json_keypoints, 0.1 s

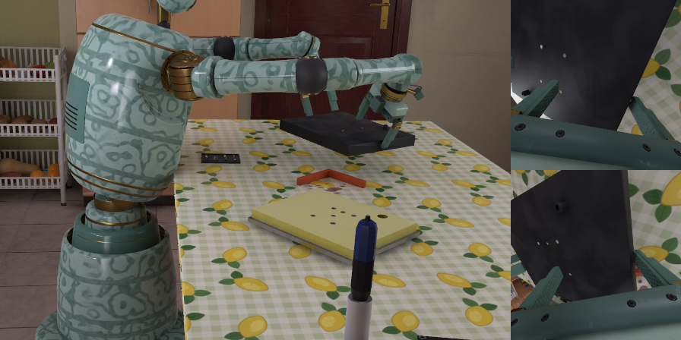R 614 -384 135, -4 46 -89, 8 -89 -46, 110. L 596 -162 135, 5 -46 -89, -9 88 -46, 110. Base. Camera -606 -1867 617, 47 82 -31, 87 -49 4
{"right": {"points": [619.3, -438.6, 241.3, 609.2, -326.2, 164.5, 619.7, -441.3, 104.9]}, "left": {"points": [589.8, -106.9, 241.5, 590.5, -104.4, 105.1, 601.6, -219.2, 165.0]}, "base": [0.0, 0.0, 0.000]}

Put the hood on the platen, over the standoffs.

{"right": {"points": [619.0, -432.8, 240.5, 606.6, -318.0, 168.5, 618.6, -428.2, 104.5]}, "left": {"points": [586.7, -112.7, 241.1, 587.6, -116.7, 104.7, 598.7, -228.5, 170.0]}, "base": [-14.8, -30.3, 0.012]}
